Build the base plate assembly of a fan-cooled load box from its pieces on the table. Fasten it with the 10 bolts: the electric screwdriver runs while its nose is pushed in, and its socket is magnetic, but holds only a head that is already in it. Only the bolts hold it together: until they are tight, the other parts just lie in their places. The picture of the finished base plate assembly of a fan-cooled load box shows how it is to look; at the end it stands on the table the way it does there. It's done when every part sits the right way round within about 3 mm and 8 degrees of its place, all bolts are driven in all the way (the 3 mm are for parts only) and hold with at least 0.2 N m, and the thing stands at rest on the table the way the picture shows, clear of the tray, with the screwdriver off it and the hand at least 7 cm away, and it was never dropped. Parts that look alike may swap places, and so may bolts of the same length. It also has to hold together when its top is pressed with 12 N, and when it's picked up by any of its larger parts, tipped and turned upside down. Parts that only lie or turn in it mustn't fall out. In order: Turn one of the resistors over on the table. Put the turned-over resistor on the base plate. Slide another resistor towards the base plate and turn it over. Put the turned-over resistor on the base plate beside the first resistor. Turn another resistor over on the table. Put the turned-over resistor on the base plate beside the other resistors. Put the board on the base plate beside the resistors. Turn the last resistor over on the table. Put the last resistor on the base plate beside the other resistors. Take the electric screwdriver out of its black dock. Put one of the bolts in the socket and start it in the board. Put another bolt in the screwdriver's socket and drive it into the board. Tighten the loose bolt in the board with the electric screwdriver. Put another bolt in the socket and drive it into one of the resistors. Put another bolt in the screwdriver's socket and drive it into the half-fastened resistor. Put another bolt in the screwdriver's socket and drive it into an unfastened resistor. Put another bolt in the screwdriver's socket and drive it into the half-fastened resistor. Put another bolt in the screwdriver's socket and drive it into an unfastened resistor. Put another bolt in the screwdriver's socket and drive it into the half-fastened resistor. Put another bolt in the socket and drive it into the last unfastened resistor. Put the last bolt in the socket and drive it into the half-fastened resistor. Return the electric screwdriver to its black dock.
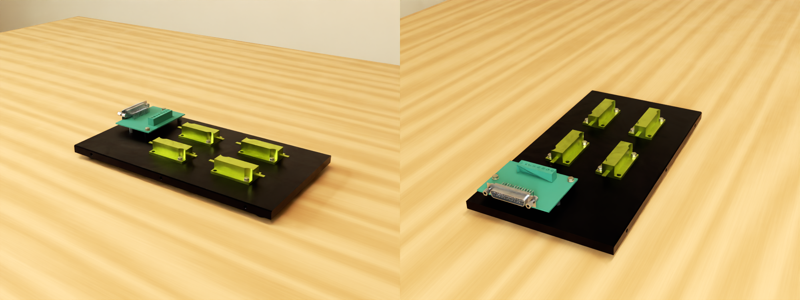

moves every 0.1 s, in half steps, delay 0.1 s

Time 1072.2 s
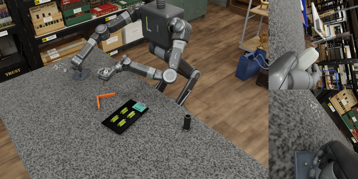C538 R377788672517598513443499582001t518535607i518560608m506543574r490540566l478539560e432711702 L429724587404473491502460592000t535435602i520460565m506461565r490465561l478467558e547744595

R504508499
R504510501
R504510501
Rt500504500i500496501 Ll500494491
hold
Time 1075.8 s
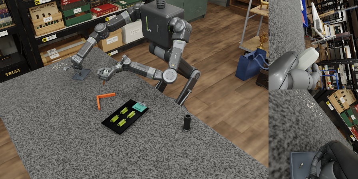C538 R378786673518598512446500584000t518541606i519553608m506545563r489543556l478542551e430709705 L429724587404473491502460592000t535435602i521459565m505461565r491465561l478467558e547744595

R530494546500536500500e483494541
R532496545500536500500
R526502534500530500500t500506497
R518510523500520500500
R510514511 Li500493493
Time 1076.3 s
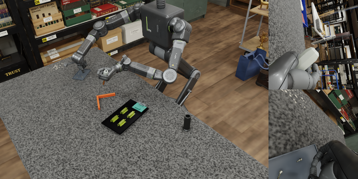C538 R385786683519598506471500596000t518541606i519553608m506545563r489543556l478542551e427709714 L429724587404473491502460592000t535435602i521459565m505461565r491465561l478467558e547744595

R505510505t501504498i501496498
R504504499t500501499i500499499 Lr499492495
Rt500499500i500501500
Rt500498500
R502496502500502500500t500497500i500502500
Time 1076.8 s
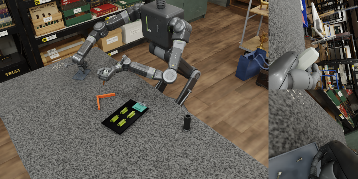C538 R385788683520598506474499596000t518540606i519554608m506545563r489543556l478542551e427711714 L429724587404473491502460592000t535435602i520460565m505461565r491465561l478467558e547744595

Rt500495500i499505500m500499503r500498502l500499502
R502498500500500500500m500499506r500499504
R502498500r500498507l501498506
Rm500500506l501499503
Rm500501504r500500504l501498504
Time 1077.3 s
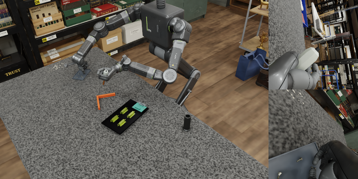C538 R385788683520598506474499597001t517535606i518559608m506544568r490541561l478540555e427711714 L429724587404473491502460592000t535435602i520460565m505461565r491465561l478467558e547744595

Rm500501503r500500502l501499503
R502492500m500500502r500500502
R502486500m500500502l500500502
R502472502500498500500r500500502 Lm500491495
R504462501500492500500m500500502r500499501l500500501
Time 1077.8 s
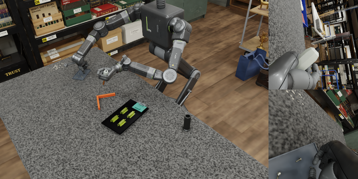C538 R385787683520598506474499597001t518535606i518559608m506544573r490541565l479539559e427710714 L429724587404473491502460592000t535435602i520460565m505461565r491465561l478467558e547744595

R502468502498480502500
R504482501494468503500m500499501
R502492502494462503500
R502494502494460503500e490482538
R502496502494460503500 Lr498492494
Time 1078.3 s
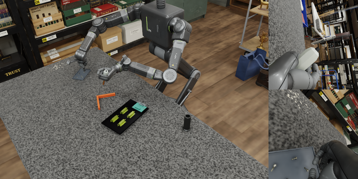C538 R385782684517598507453501588001t518535606i518559608m506543574r490540566l479539559e424706723 L429724587404473491502460592000t535435602i520459565m506461565r491465561l478467558e547744595

R502494502495460505500
R504494499494460503500
R504494499494460503500
R504494499494460503500 Lr499492494
R504494499495460505500
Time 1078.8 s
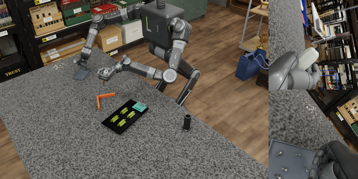C538 R385781684511599508425503566001t518535606i518559608m506543574r490540566l479539560e422703732 L429724587404473491502460592000t535435602i520459565m506461565r490465561l478467558e547744595

R504492499495460505500e498484539
R504492501494458503500
R504492499494460503500
R504494499494460503500
R502494500493460505500
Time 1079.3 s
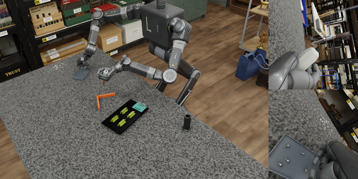C538 R386780683506600506406503535001t518535606i518559608m506543574r490540566l479539560e422700742 L429724587404473491502460592000t535435602i520460565m506461565r490465561l478467558e547744595

R503494504492460503500 Lm500492495
R503496504494460503500e507486539
R500496502494460503500
R500494498494460503500 Lr500492495
R502496500494460501500
